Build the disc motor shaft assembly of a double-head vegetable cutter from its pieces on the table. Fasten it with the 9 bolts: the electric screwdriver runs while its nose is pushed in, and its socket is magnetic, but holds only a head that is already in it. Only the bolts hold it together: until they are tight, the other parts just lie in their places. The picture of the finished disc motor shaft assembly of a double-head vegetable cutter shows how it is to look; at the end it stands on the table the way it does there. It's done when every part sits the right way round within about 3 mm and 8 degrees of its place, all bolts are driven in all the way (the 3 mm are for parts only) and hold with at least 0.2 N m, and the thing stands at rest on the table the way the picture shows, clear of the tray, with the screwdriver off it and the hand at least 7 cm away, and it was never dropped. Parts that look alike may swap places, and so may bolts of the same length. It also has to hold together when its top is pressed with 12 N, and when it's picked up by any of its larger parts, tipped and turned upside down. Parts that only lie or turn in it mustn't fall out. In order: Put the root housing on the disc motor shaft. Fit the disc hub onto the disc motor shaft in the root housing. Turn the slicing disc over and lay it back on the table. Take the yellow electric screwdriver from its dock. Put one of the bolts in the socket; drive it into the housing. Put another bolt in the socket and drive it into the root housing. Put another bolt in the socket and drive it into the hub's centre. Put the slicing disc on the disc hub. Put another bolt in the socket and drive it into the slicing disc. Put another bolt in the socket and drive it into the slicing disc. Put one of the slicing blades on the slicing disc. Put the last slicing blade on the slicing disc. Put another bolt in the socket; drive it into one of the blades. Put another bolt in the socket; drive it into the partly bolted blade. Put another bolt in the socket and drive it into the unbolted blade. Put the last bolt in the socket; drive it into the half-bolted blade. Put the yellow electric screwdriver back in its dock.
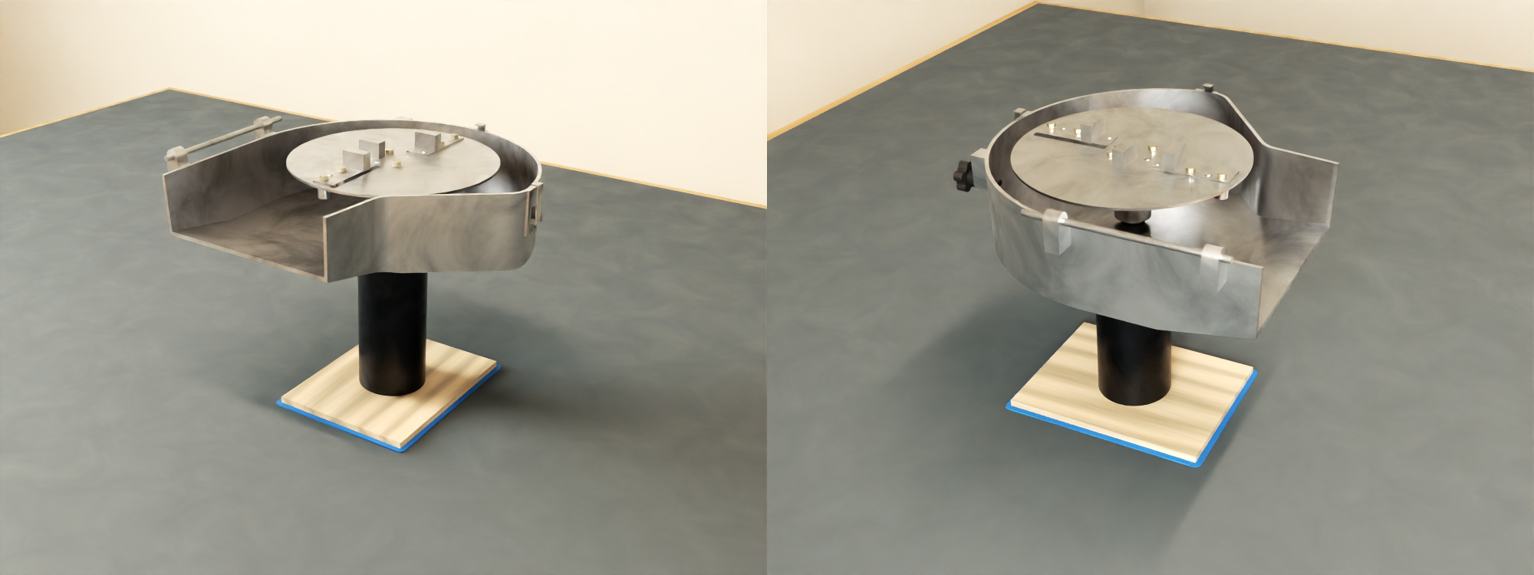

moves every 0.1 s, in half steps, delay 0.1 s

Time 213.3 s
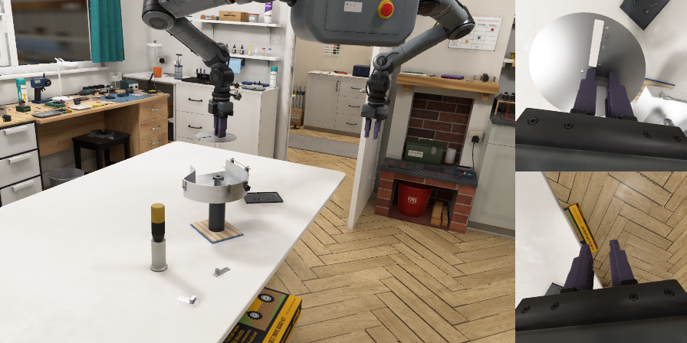C520 R622604665500600500583500444025e676489650 L469602634500600501561501421017e423495585

B495490432
B494490428
B494490426
B495490424
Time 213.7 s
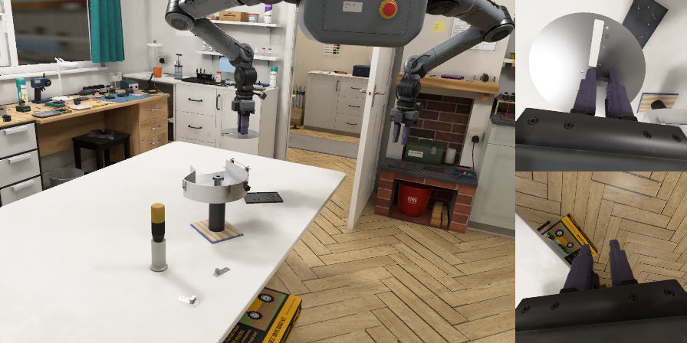C520 R647604649500600500569500428025e696489623 L491602651500600501543501410017e435495613

B495490424
B494490427
B494491431
B495492437
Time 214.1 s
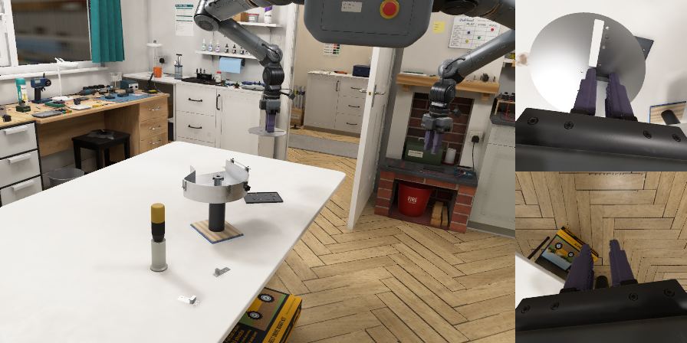C520 R670604625500600500551500414025e711489589 L518602663500600501521501402017e455495639

B496493444
B497493452
B498495462
B498496473
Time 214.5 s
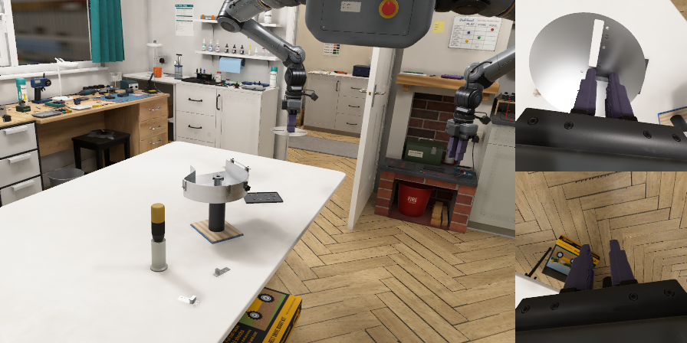C520 R682604605500600500536500407025e717489561 L538602668500600501504501400017e473495656

B499498483
hold
hold
hold
